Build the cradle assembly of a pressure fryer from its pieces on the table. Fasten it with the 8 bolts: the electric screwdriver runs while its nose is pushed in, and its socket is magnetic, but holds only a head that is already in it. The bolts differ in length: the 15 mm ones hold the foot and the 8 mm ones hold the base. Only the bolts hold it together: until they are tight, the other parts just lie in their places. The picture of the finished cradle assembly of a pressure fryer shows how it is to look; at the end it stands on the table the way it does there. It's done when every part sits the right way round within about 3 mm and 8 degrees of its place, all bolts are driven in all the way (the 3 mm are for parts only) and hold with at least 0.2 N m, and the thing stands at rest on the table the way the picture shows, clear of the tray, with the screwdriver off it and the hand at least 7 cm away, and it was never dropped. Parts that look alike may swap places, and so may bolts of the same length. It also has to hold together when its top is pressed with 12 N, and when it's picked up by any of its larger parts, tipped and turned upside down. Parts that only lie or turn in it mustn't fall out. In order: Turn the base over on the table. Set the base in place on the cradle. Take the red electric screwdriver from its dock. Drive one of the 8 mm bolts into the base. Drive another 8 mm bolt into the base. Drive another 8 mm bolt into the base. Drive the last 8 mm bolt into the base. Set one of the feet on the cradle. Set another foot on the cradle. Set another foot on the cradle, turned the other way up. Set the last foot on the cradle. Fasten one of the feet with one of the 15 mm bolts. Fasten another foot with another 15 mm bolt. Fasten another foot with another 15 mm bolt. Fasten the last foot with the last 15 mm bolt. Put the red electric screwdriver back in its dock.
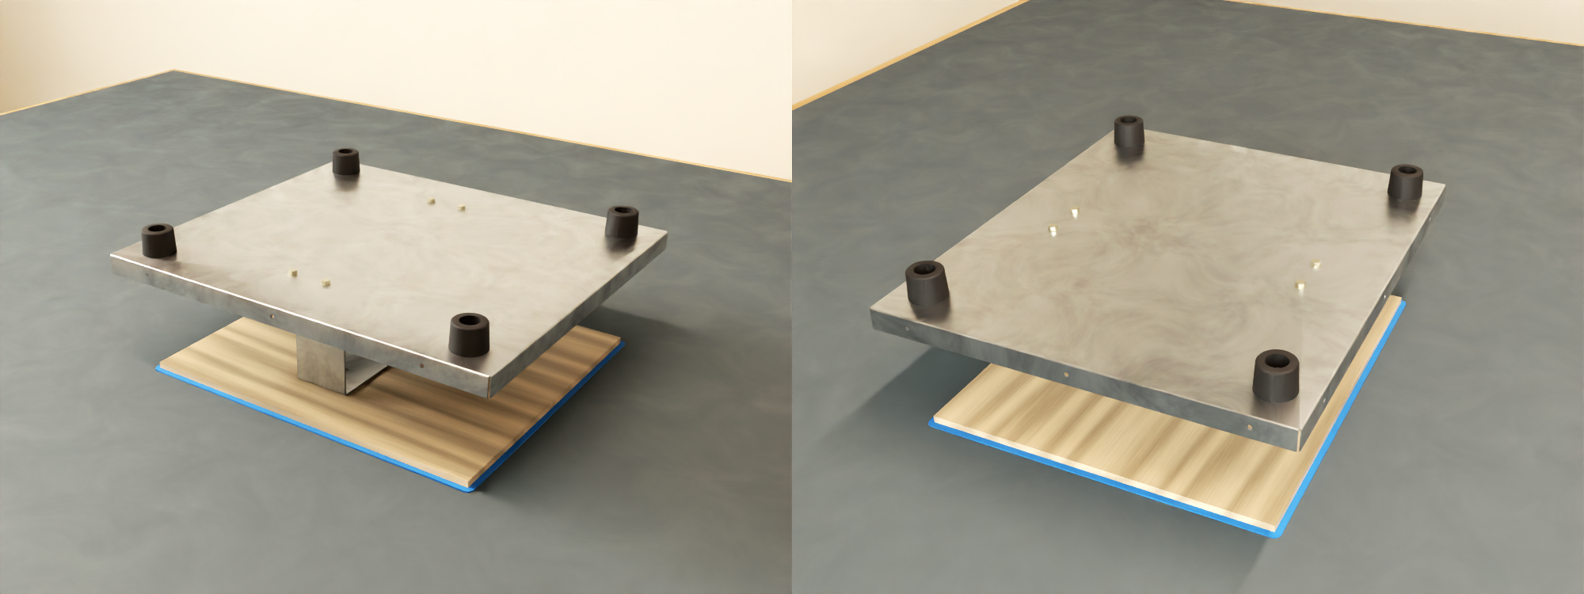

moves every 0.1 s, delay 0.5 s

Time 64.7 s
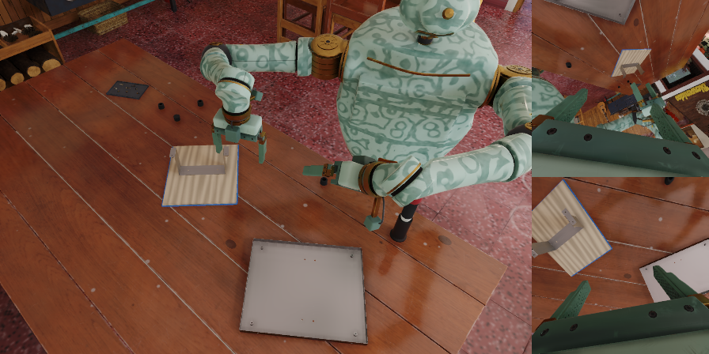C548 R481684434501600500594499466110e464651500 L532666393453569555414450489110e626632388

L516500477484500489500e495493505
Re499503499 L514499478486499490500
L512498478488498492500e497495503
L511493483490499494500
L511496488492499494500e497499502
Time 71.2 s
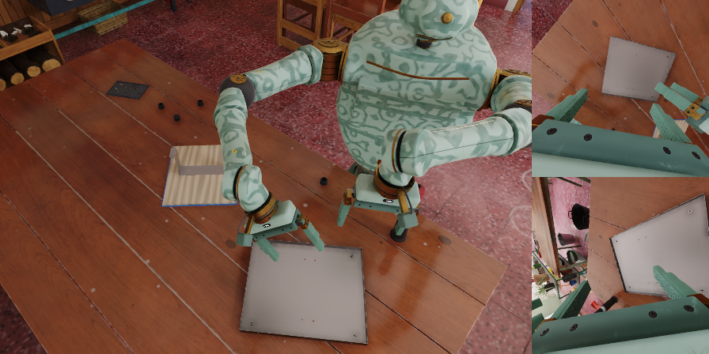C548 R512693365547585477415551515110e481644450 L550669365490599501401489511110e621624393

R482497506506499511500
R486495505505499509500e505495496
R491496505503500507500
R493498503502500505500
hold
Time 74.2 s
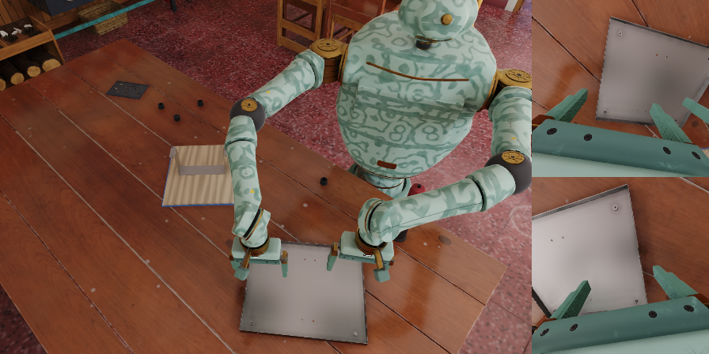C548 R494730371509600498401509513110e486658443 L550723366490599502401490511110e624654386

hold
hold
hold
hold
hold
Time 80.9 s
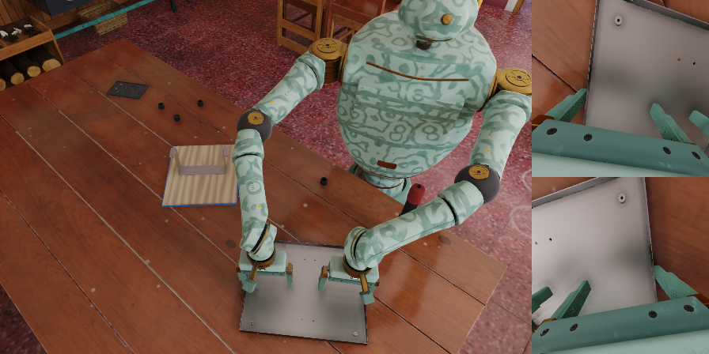C548 R497742370507600499401508513110e490665440 L547742365492600501401492510110e615667392

L491497503
hold
R513498499
hold
hold
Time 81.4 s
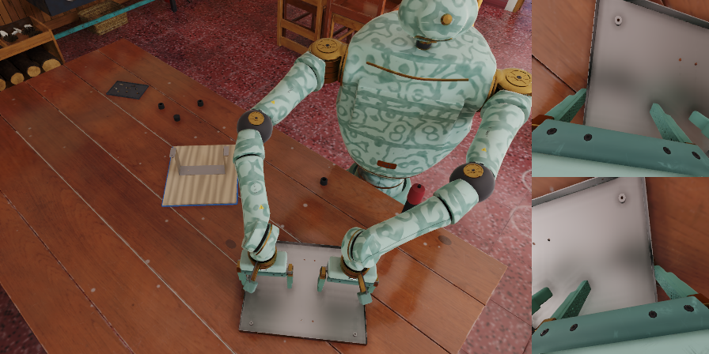C548 R497742370506600499401506513110e491664440 L546742365493600501401493510110e613667393

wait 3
R513498500 L491498504e498499503
L491497504
R513495500 L491494504
R513490499 L491489504
R513482501 L490481505
R513477505 L490475508
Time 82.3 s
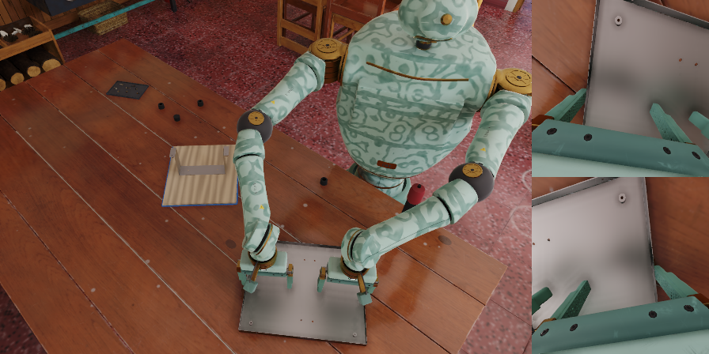C548 R497742370505600499401505513110e491664440 L546742364494600501401494510110e613667393

R513481515499500496500 L490480515500502504500
R514489525500502496500 L490488523500503504500
R514495532500505495500 L490494528501506504500
R515496535500508495500 L490495527501509504500
R515496537500511496500 L488495526501512504500
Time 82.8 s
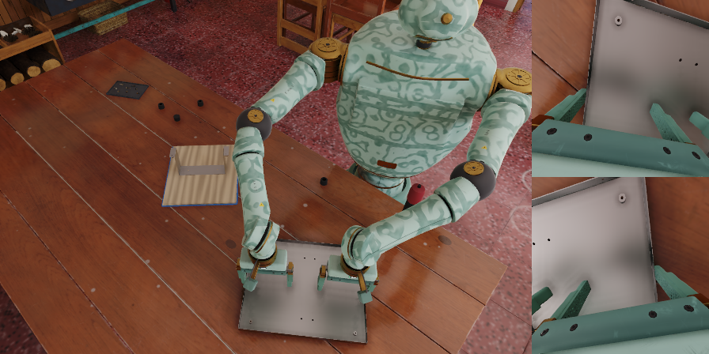C548 R497738370505600499401505513110e490662441 L546739365494600501401494510110e613664393

R515497537499512496500 L486495524501514504500
R514498536499511495500 L486496526501513504500
R514498533500509495500 L487497527501510504500
R513499527500506496500 L488501525502507504500
R512503519499503496500 L489504522502504504500
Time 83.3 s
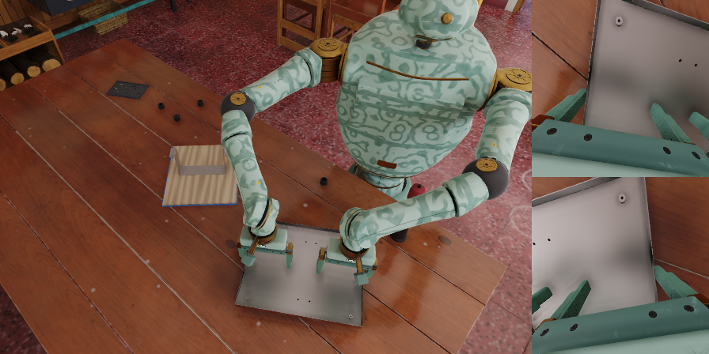C548 R497734386505600498403505524110e476657456 L546734375494600501402494521110e617659390

R511508510499501496500 L490507518
R510510504 L490508513
R511506500 L491505509
R511501498 L491501507
R511499497 L492499507
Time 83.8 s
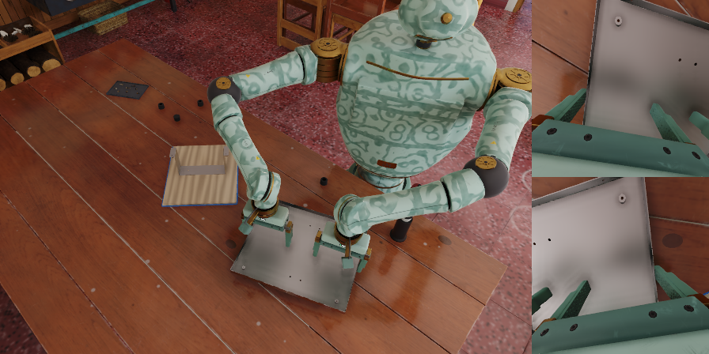C548 R498734402504600497408505540110e470657468 L544735383495600503407494537110e616659390

hold
R511498496 L492498507
R511498496 L492498507
L492498507
R511499496 L492498506
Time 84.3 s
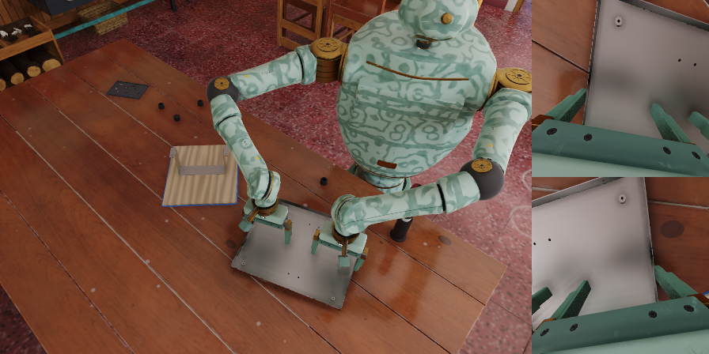C548 R498739406505600498409505541110e469659471 L544739386495600503408494538110e616662391

hold
hold
L491497507
hold
R510497497
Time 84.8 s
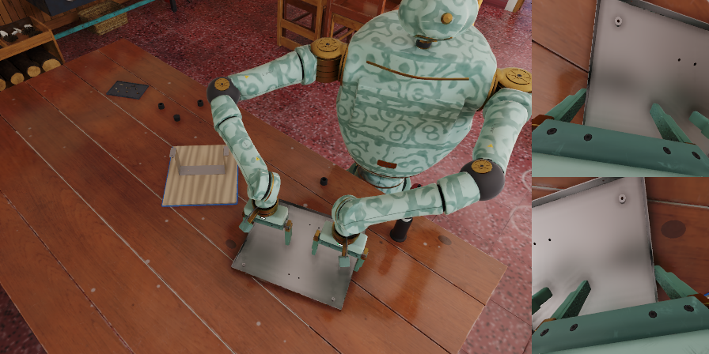C548 R498739406505600498409505541110e469660470 L544740386494600503408494538110e616662391

hold
R510499496 L491499507
R510501496 L491502507
R511502496 L491503508
R511501497 L491501507
R512500497 L491500507
R512500497 L491500507
R511500496 L491500507
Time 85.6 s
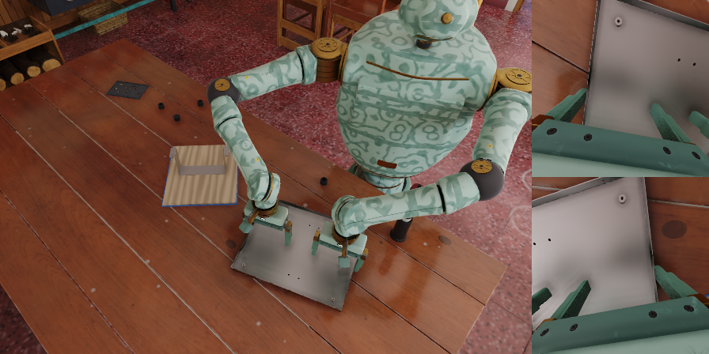C548 R498740406505600498409505541110e469660470 L544740386494600503408494538110e615663391

R511500496
hold
hold
hold
hold
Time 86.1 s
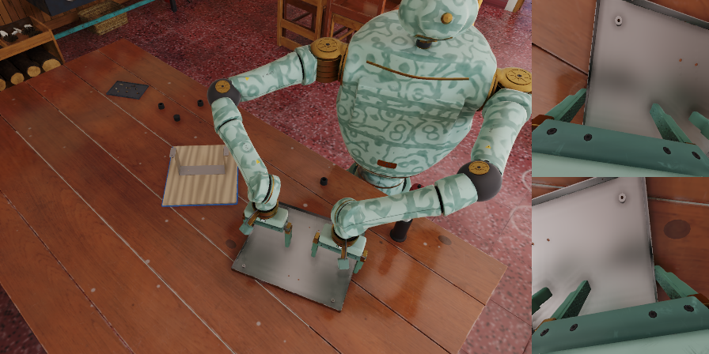C548 R498742406504600498409505541110e469661470 L544742386495600502408494538110e615663392

R510500496 L491500507
hold
hold
hold
hold
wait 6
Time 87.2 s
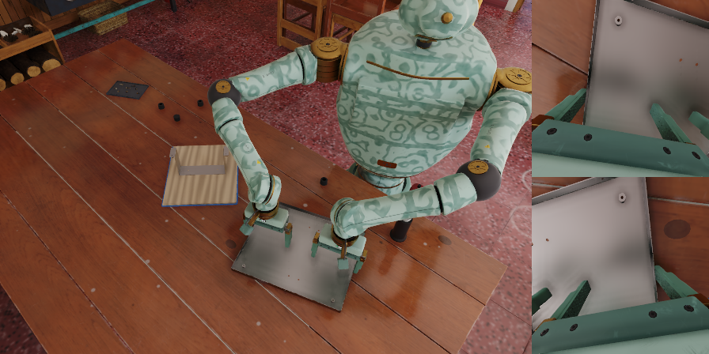C548 R498742406504600498409504541110e469661469 L544742386495600502408495538110e615664392

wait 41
L491499507502500505500
R508500497497499495500 L493499506
R506499497 L495499505502500506500
R504500498497499494500 L496499504
R503500498 L498499503503500505500
R501500499 L499499502
R499499500498499496500 L501498501
R498496501 L503496500501499503500
R497492502499500498500 L504492499
R497486501 L504487498501500501500
